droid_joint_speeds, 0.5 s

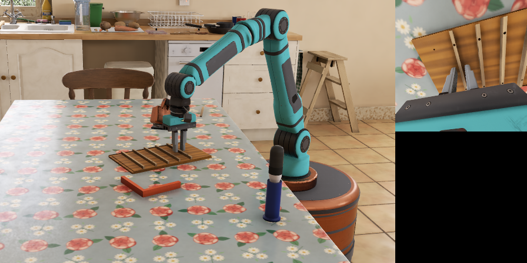R joints -6 19 94 0 67 104, 816 78 785, -1 0 -100, 99 -14 -1, 19. Base. Camera 1953 1412 1395, -65 -70 -30, -74 67 3

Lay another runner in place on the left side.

[0.00, 0.00, -0.01, 0.00, 0.01, 0.00, 0.94, 0.000, 0.000, 0.000]
